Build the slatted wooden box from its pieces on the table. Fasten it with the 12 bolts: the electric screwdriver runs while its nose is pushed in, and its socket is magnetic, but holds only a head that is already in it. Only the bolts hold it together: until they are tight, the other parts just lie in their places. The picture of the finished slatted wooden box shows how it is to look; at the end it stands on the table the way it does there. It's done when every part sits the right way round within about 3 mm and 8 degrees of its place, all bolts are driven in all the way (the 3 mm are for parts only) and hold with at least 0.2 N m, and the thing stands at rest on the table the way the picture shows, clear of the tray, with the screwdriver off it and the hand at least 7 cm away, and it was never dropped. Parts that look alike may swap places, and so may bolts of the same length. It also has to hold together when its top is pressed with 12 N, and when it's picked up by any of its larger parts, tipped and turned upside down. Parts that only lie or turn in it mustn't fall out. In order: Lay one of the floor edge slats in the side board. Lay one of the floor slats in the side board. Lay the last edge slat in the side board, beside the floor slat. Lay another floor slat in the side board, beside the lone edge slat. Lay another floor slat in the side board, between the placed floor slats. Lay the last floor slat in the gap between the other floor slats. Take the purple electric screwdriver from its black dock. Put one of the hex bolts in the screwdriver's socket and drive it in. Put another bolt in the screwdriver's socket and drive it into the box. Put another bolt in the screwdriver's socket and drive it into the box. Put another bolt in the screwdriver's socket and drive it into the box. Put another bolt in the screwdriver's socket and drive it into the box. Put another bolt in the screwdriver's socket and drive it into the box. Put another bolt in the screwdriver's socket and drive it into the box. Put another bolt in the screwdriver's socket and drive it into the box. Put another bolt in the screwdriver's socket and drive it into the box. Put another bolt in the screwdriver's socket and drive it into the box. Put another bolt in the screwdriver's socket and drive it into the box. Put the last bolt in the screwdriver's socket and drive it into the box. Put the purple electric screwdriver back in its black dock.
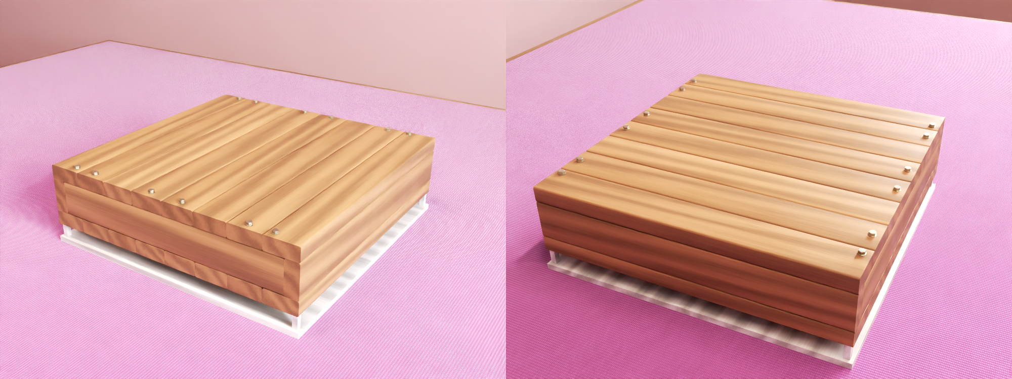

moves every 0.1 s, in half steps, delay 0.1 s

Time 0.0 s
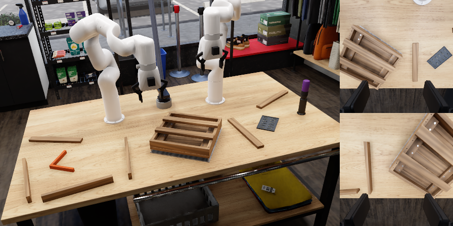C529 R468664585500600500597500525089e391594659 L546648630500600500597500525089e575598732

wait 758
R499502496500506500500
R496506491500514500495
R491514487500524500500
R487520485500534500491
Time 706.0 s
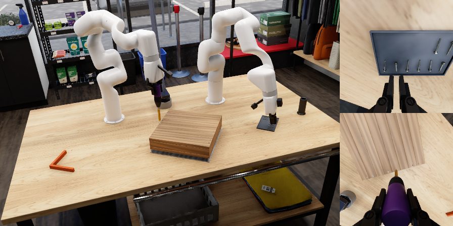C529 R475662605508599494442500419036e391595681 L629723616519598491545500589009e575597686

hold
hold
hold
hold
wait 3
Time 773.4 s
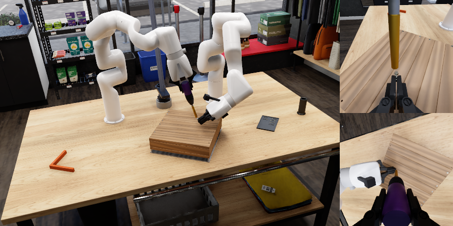C529 R511652586526596494404526493036e412594657 L527700589417553486484500599002e570599678

L495490497
hold
L500494500
L500496500
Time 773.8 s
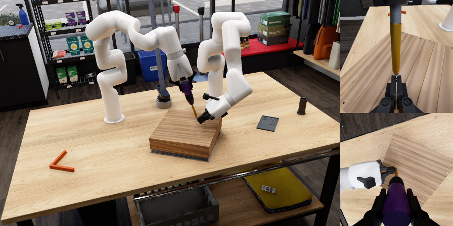C529 R511652586526596494404526493036e412594657 L527698589417553486484500599002e570598679

hold
L498498500
L498496500
L498496500
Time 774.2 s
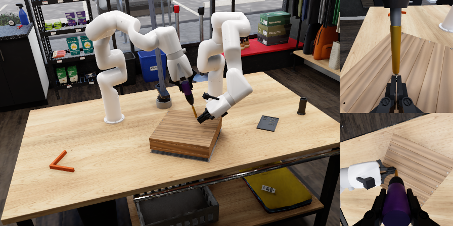C529 R511652586526596494404526493036e412594657 L526698589417553486484500599002e569598679

hold
L498496500
hold
L498494500
hold
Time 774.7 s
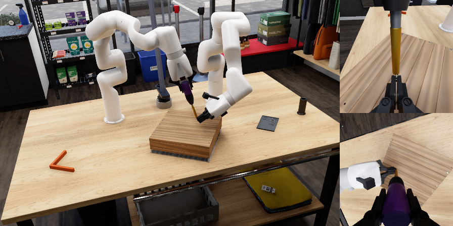C529 R511652586526596494404526493036e412594657 L526697588417554486484500599002e569598680

hold
hold
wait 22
L500500500
L500504498
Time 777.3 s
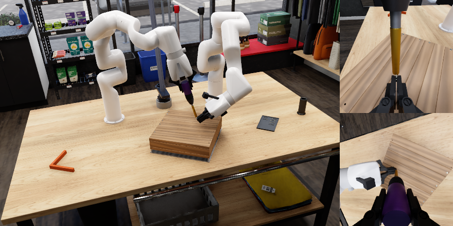C529 R511652586526596494404526493036e412594657 L526697588417554486484500599002e569598680

L500506498
L502504499
hold
L504500499
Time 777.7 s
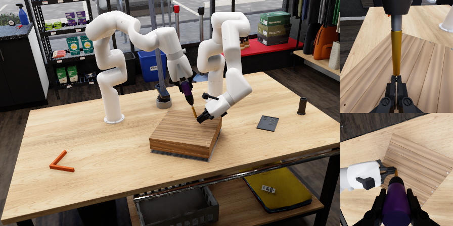C529 R511653586526596494404526493036e412594657 L526697588417553487484500599002e569598679

hold
L502498500
L500498500
L498496500
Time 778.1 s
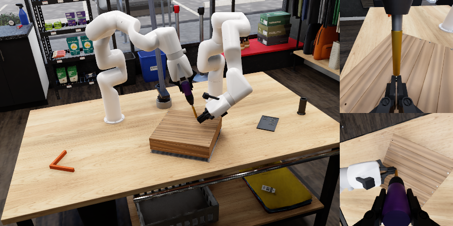C529 R511653586527596494404526493036e412594657 L526697588417553486484500599002e569598679

hold
R500498500502500500500
hold
hold
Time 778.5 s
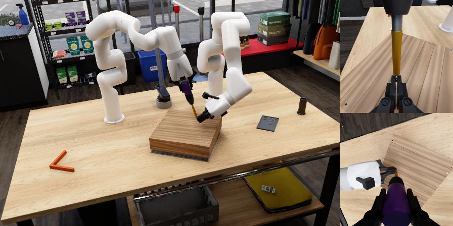C529 R511652586526596494404526493036e412594657 L526697588417554486484500599002e569598679

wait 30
L500500500500500500505
hold
hold
hold
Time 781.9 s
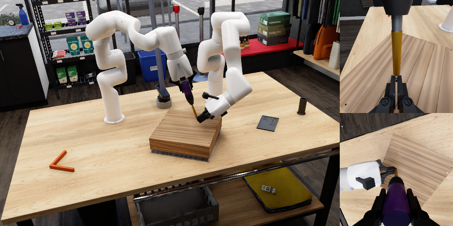C529 R511653586526596495404526493036e412594657 L526697588417554486484500599008e569598679

L506500501
L517498504
L533492506
L546486507
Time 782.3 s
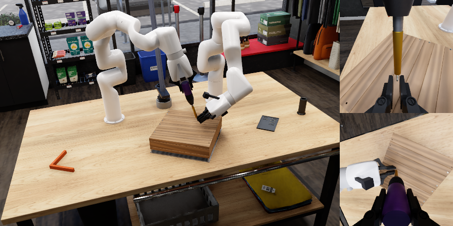C529 R511653586526596495404526493036e412594657 L527696588417554487484500599011e569598680

L554488513506496499500
L561496521517488496500
R492498498 L565504528529480493500
R481500495499500504500 L564510532539474491500
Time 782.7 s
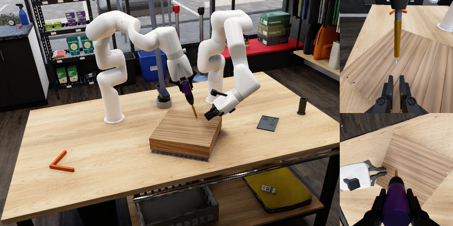C529 R511653586526596495404526493036e412594657 L538694591418555486480495598011e570597683

R461500490499502506500 L564514534544472490500
R441504490498502510500 L561516536546470491500
R418506490497502514500 L566516535546466489500
R405506493498500516500 L563518536546466489500
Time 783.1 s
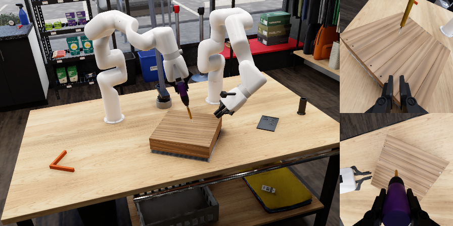C529 R504653584522597493403522494036e410593659 L551697598425565488460470586011e569595688

R401506492498500518500 L561516536542466488503
R394508488498500518500 L565516539543464486503
R397510491498500518500 L565516539541462485503
R401508492498502516500 L560518540540462487495
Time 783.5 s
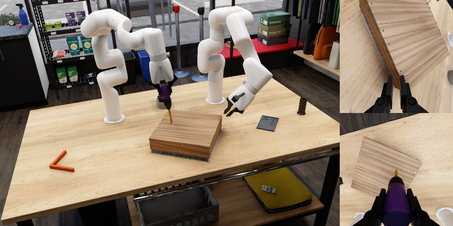C529 R483655583510599492401510493036e404593666 L565700606433574491437451560015e569594691

R421510495499502512500 L559516535538462487500
R450516496500500508500 L562512532537460484500
R478516497 L561510529535460484506
R494514501 L564514532533458483500
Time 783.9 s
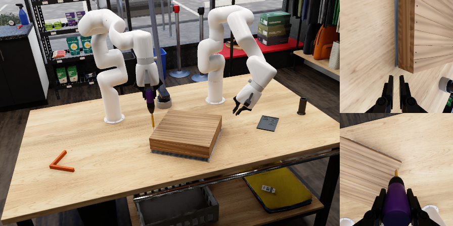C529 R467658581502600490400501494036e401593672 L578704613443582495420446525009e569594693

R498508500 L560516531532458485500
L562518532531456483500
R502498500500500502500 L560518531531454483500
R500498500 L562516534529454482500
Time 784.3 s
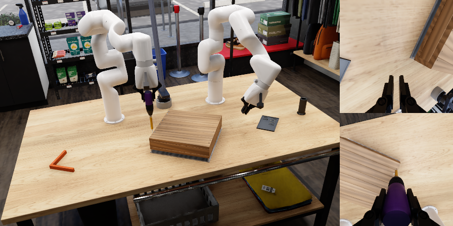C529 R466660581501600490400501494036e400593672 L589706619452588499413452490009e569594694

L566514535527454482500
L568512535526454480500
L565512537524454479500
L561512538521454481500
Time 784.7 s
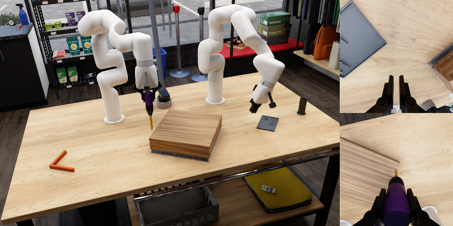C529 R466660581500600490400500494036e401593672 L604710627465594504419472449009e570594695

L558512539519452480500
L558518539520452478500
L545526534517460482500
L532540529512470486500
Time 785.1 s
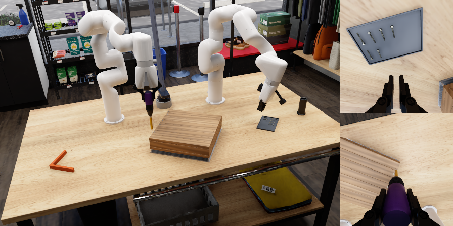C529 R466660581500600490400500494036e401593672 L617713635477597508439492421009e571594696

L518544517506484491500
L507540506503494497500
L502526500
L500512500
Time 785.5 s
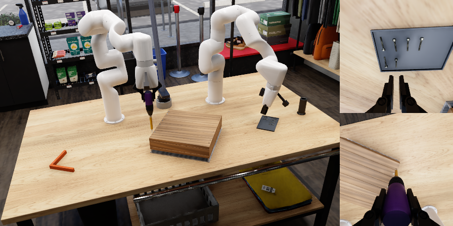C529 R466660581500600490400500494036e401593672 L622721639482598511451500413009e575595692

hold
hold
hold
hold
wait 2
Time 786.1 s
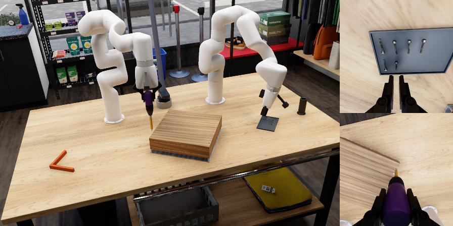C529 R466660581500600490400500494036e401593672 L622722639482598510451500413009e575595691

hold
hold
hold
hold
hold
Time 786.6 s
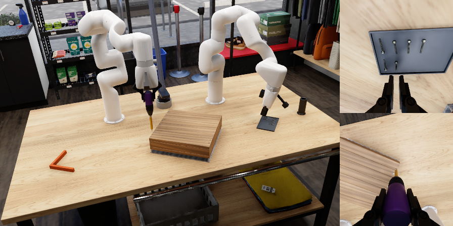C529 R466660581500600490400500494036e401593672 L622722639482598510451500413009e575595691

hold
hold
hold
hold
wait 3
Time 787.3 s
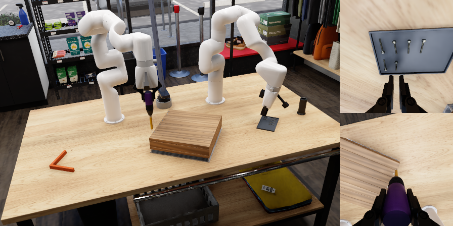C529 R466660581500600490400500494036e401593672 L622722639482598510451500413009e575595691

hold
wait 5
R502502499
R503506497
R500508498
